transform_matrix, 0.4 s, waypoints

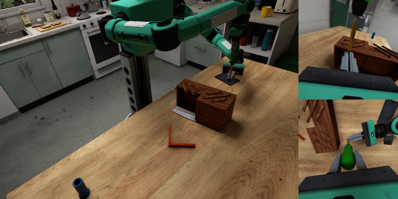R 589 126 1119, 0 0 -100, -21 98 0, 34. L 587 136 951, 34 -93 -14, -94 -34 0, 2. Base. Camera 1002 -740 1544, -63 47 -61, 65 75 -10
right matrix: -0.977 -0.213 0.003 0.589 -0.213 0.977 0.005 0.126 -0.004 0.004 -1.000 1.119; gripper: 0.034
left matrix: 0.048 -0.939 0.341 0.587 -0.131 -0.344 -0.930 0.136 0.990 0.000 -0.139 0.951; gripper: 0.002
base: 0.000 0.000 0.000

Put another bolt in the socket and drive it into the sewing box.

right matrix: -0.977 -0.212 0.004 0.588 -0.212 0.977 0.005 0.127 -0.004 0.004 -1.000 1.111; gripper: 0.000
left gripper: 0.000
